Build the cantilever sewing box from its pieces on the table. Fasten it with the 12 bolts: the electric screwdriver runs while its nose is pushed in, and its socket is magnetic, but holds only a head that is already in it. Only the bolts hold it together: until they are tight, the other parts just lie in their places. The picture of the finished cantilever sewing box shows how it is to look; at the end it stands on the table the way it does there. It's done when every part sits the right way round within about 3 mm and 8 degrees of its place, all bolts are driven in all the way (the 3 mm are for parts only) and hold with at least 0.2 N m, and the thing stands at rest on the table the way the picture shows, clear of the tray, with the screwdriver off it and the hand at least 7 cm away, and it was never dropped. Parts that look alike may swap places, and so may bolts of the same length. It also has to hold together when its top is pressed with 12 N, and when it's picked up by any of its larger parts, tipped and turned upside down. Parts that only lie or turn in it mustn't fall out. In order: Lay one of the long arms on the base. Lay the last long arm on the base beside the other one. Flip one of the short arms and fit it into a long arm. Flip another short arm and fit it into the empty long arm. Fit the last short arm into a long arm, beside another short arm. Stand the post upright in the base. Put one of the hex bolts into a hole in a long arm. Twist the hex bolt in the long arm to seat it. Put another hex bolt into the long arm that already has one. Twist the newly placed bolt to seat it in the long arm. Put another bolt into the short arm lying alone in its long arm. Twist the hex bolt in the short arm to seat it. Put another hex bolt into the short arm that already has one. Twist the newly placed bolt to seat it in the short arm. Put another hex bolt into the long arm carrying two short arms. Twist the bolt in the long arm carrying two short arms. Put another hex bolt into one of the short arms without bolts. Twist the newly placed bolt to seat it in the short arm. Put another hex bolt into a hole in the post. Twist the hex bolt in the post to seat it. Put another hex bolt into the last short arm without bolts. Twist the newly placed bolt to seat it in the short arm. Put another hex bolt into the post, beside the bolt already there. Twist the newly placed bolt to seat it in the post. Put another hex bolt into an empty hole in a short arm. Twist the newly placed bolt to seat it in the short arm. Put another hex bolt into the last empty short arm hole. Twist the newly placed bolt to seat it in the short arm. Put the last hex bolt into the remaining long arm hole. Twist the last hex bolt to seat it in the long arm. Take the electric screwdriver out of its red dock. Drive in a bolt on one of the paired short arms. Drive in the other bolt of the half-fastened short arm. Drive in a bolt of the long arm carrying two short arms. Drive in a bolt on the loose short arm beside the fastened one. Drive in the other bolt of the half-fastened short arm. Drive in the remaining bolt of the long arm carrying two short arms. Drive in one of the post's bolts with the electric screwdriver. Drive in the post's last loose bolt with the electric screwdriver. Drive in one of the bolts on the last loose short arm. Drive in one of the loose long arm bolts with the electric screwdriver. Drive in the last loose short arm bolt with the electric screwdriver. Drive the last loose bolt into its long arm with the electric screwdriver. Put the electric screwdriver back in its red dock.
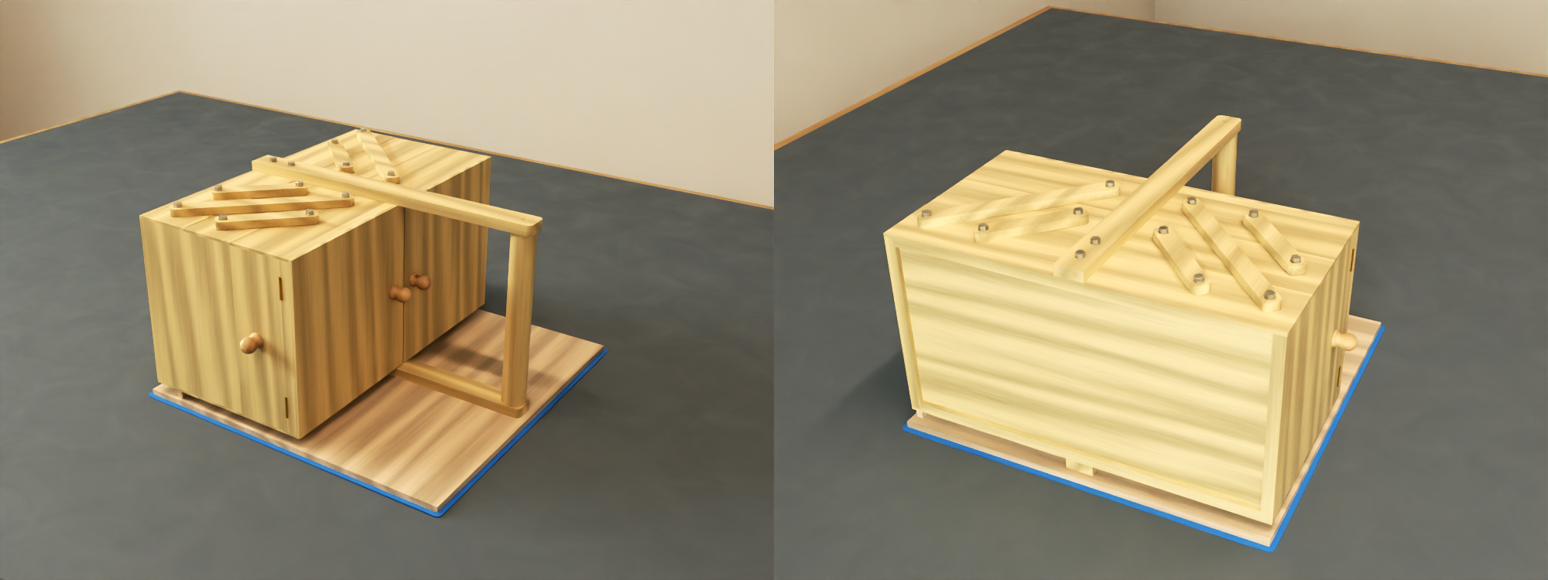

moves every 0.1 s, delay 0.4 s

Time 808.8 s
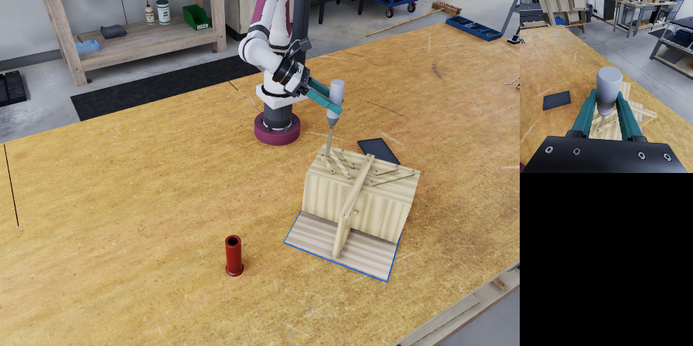C542 R549636465585551485482501402033

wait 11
R496501502
R492503503500500499500
R494504502
R498505500
R500504500
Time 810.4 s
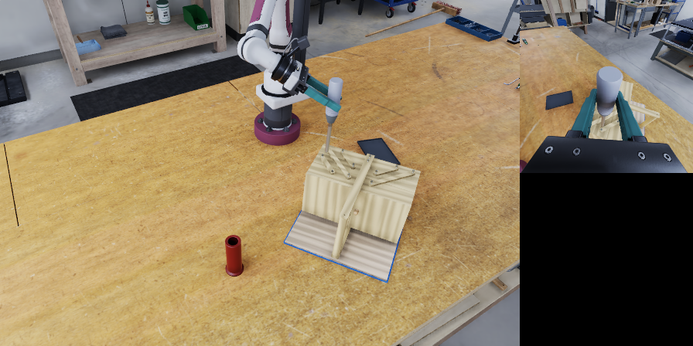C542 R549636467585550485483501401033

R500502500
R500502500
R500502500
R500501500
hold
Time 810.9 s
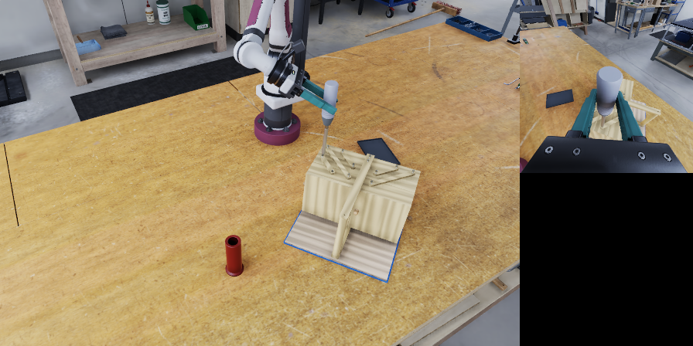C542 R547639467586549485483501402033

R499501500
hold
R500502500
hold
R500503500
